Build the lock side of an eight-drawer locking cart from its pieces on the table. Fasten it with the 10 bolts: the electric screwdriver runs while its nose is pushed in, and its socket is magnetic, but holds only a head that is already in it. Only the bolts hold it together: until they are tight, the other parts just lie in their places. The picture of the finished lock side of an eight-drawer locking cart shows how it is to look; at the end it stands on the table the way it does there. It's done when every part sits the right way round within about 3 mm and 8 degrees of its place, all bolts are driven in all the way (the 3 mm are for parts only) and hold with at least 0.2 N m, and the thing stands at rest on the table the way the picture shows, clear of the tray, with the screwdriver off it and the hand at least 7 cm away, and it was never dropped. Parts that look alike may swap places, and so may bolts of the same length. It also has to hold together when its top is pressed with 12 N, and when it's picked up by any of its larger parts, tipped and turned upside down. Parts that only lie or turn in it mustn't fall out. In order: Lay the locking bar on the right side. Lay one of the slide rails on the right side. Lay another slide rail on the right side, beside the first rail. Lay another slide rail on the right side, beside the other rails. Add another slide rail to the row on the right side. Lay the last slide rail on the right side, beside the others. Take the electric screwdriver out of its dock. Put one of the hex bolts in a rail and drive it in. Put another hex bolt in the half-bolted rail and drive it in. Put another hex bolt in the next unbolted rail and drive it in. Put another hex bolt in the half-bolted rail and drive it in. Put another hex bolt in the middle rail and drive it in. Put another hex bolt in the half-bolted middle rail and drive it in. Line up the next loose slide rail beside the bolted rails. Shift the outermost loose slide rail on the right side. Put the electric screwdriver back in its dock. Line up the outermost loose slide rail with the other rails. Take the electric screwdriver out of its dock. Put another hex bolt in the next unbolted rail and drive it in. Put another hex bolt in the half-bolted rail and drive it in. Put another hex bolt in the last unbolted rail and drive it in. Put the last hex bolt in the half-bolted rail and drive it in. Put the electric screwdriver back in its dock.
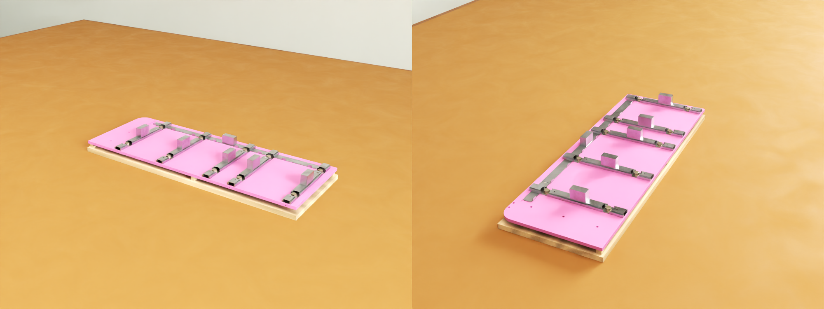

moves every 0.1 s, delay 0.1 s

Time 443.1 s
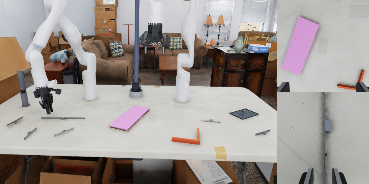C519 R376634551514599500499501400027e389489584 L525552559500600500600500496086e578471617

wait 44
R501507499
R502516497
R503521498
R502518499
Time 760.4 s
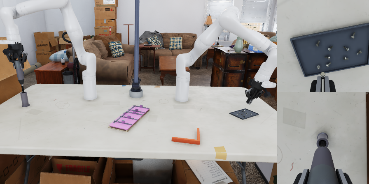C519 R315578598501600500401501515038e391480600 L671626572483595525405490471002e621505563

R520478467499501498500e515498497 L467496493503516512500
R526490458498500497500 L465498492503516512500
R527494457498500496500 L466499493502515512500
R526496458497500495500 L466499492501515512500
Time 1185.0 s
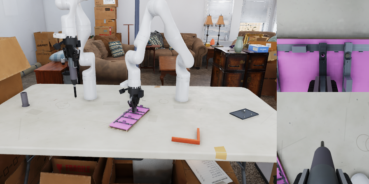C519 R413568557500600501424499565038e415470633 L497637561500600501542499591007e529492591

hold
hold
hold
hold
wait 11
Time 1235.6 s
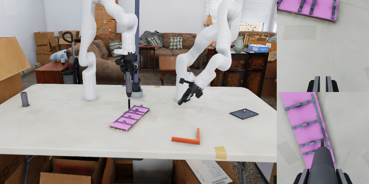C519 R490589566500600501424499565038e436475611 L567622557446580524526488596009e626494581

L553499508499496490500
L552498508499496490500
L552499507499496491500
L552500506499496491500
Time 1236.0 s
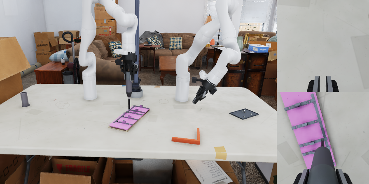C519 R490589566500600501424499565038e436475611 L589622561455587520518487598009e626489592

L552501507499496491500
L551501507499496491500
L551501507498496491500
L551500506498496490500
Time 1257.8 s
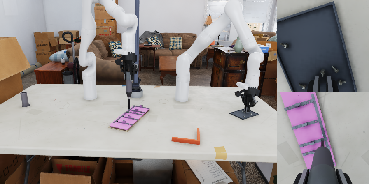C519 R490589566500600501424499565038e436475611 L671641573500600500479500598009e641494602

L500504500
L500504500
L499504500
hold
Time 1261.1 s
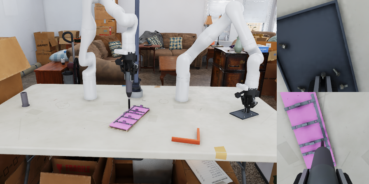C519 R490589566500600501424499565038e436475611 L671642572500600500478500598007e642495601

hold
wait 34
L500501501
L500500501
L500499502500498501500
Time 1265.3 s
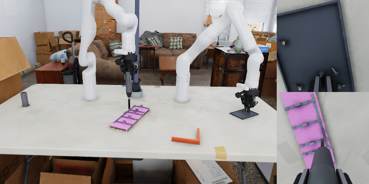C519 R490589566500600501424499565038e436475611 L671642573500600500471500596007e642495601

hold
hold
hold
hold
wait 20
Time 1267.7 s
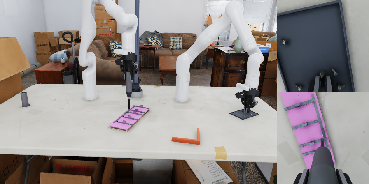C519 R490589566500600501424499565038e436475611 L671642573500600500471500596007e642495601

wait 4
L500502500500500500503
L500502500500500500497
hold
L500502500500501500497
hold
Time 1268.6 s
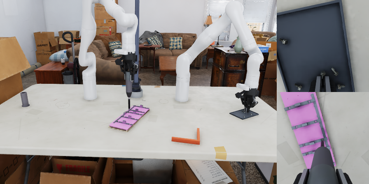C519 R490589566500600501424499565038e436475611 L671643573500600500471500596002e642495601

hold
hold
hold
hold
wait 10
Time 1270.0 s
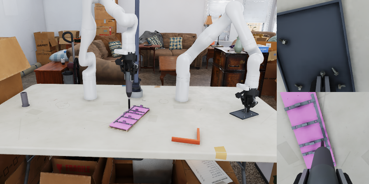C519 R490589566500600501424499565038e436475611 L671643573500600500471500596002e642495601

hold
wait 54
R500494500500499500500 L500497500
R500485501500496500500 L500490500
R502476500500491500500 L499478499500501501500
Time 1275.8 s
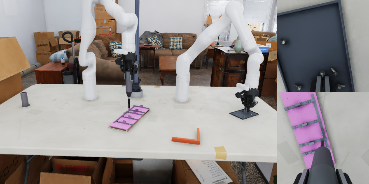C519 R490588566500600501423499564038e435475611 L671642574500600500471500596002e642495601

R505472498500486500500 L497467499502502504500
R510474496500483500500 L487463498504504507500
R516477493500481500500 L472466496504506510500
R522483491500481500500 L459475494505507511500
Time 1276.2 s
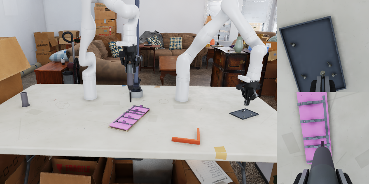C519 R493577565500600501412499547038e434475612 L667628573493600503475495597002e636490606

R527488489500481500500 L453485492505507511500
R526492490500483500500 L448492490505507512500
R520494491500487500500 L447496491505507512500
R513496494500491499500 L445496491504507512500
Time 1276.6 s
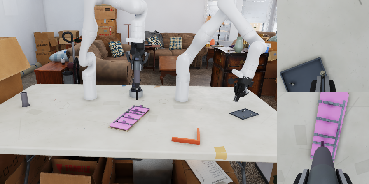C519 R503573560499600501403499522038e440478606 L648622569479597511486486598002e632487604

L445494492504507512500
L445492493503507513500
L446492494503506513500
R500498500 L447493494503506513500
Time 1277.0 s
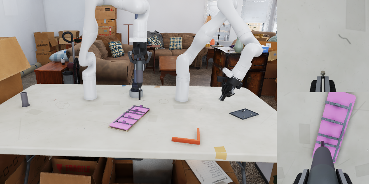C519 R505572559500600501401499517038e442479603 L625619566464591518499480598002e631488600

L447493493503506512500
L448495492502506512500
L448497492502506513500
L449499492502506513500e506514478
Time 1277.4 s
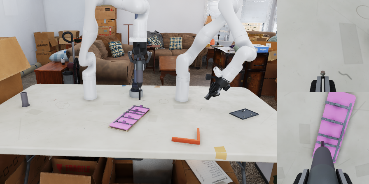C519 R505572559500600501401500517038e442479603 L600617562449582526513477596002e632491592

L448501492502505513500
L449503491501505513500
L450506491501505514500
L450507491501504514500
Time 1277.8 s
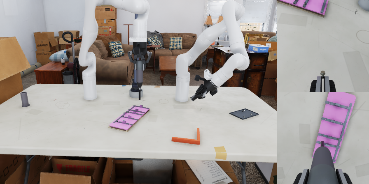C519 R505572559500600501401500517038e442479603 L581617559439573532524478595002e633497584

L450507491501504513500
L450507490500504513500e504529468
L449507491500504513500
L448507491500503513500
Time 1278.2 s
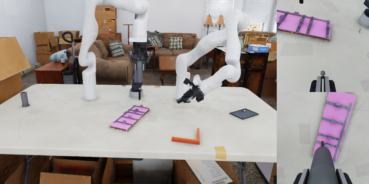C519 R505572559500600501401500517038e442479603 L560620555429559537534482592002e637509571

L448507491500503513500
L450508491499503514500
L450508491499502514500
L449507494500502514500
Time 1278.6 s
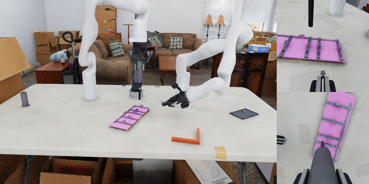C519 R505572559500600501401500517038e442479603 L538623552421545542542490590002e637525557

L449507499499502513500
L452507506499501512500e490542476
L457506510499501510500
L466504512500500507500
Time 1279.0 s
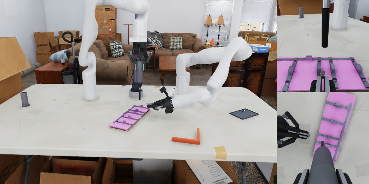C519 R505572559500600501401500517038e442479603 L515626553415529545546499589002e632548543

L476502511
L486501507
L494500504
hold
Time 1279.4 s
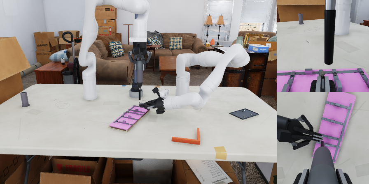C519 R505572559500600501401500517038e442479603 L508627556414526544546500589002e630552540

hold
hold
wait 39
R500501498
R500504496500499500500
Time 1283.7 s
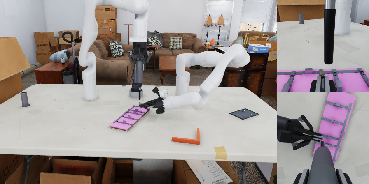C519 R505572559500600501401500517038e442479603 L508627556414526544546500589002e630552540

R499505496
R499503496
R500501498
R500502499
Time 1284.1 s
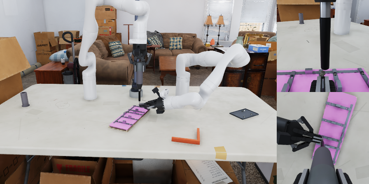C519 R505574558500600501401500516038e442480602 L508627556414526544546500589002e630552540

R500502500
R500501500
R499500500
R500500500
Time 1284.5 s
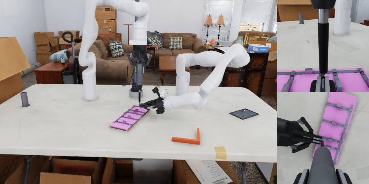C519 R505576558500600501401500516038e442480602 L508627556414526544546500589002e630552540

hold
R500499499
hold
hold
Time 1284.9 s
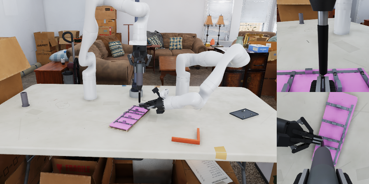C519 R505576557500600501401500516038e443480602 L508627556414526544546500589002e630552540

R500499500
R500500500
hold
hold
hold
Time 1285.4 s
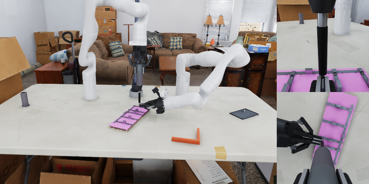C519 R505576557500600501401500516038e443480602 L508627556414526544546500589002e630552540

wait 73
L500501500500500500506
hold
hold
hold
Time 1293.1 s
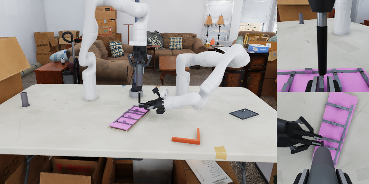C519 R505576557500600501401500516038e443480602 L508627556414526544546500589012e630552540

hold
hold
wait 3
L503500498
L506500496
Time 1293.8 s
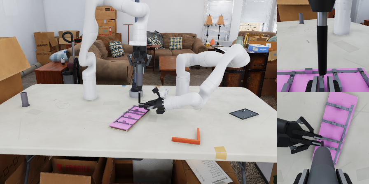C519 R505576557500600501401500516038e443480602 L508627556414526544546500589012e630552540

L510500495499500498500
R500499500 L513500499498500496488
R501506501 L513501510496499493500
R502515502 L511503522495498490500
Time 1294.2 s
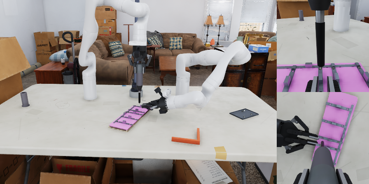C519 R505577557500600501401500516038e443480602 L513628556415532543545500589000e632546543

R501523503 L507503529494498488500
R500525501 L505504529494498487500
R500523501 L504509526494498489500
R500518501 L504515520495498491500
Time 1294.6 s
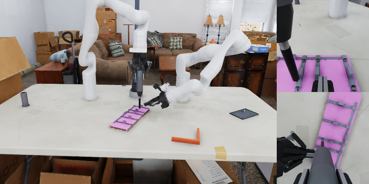C519 R505587558500600501401500516038e444481600 L515629567421548538543500590000e631535547

R500509501 L503517511497499494500
L500514504
R500499500 L500512500
L500510500
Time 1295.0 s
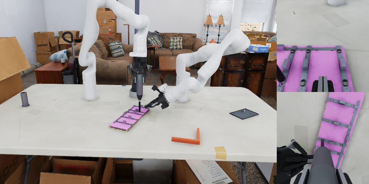C519 R505591558500600501401500516038e445482599 L516636571423554535542501591000e630535547

L500508500
L500506500
L500504500
L500504500
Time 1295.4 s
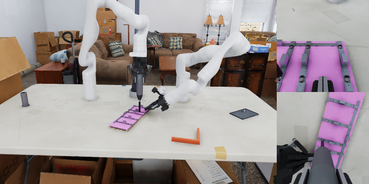C519 R505591558500600501401500516038e445482599 L516639571423554535542501591000e630537546

hold
hold
hold
hold
hold
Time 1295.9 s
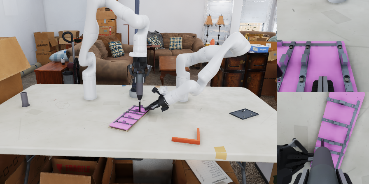C519 R505591558500600501401500516038e445482599 L516639571423554535542501591000e630538545

hold
hold
hold
hold
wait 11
